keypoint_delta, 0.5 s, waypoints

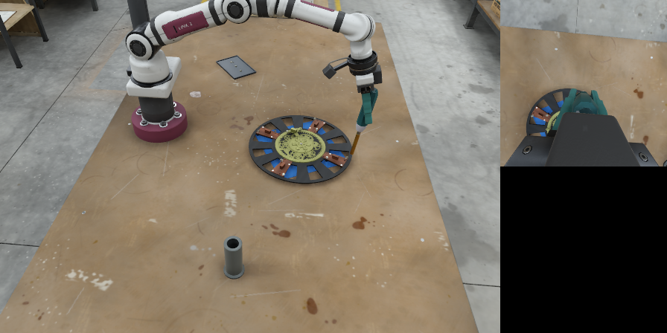R 311 635 863, 27 96 -4, -11 -2 -99, 28. Camera 1563, 0 69 72, 100 0 0

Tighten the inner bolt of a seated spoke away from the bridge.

R487497498499498481510499536
